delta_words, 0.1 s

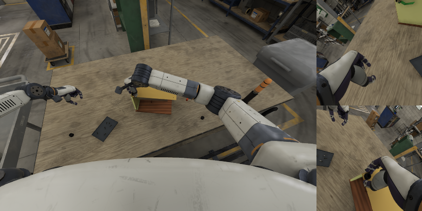R -141 507 400, -1 100 -1, -64 0 77, 26, tips 15 26 125, 23 67 126, 7 67 126, -10 41 65, -22 39 59. L -491 574 400, 0 100 1, -34 1 -94, 19, tips 15 -23 124, 15 -71 125, 6 -43 74, -10 -40 66, -21 -39 59. Base. Head 0 58. Camera 717, 0 85 53, 100 0 0

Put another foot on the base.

R up 2 close 1t500500500i500500500m500500500r500500500l501500501 L down 1 near 1 tipaway 0 open 1t500500500i499500500m500500500r500500500l500500500 B500500500
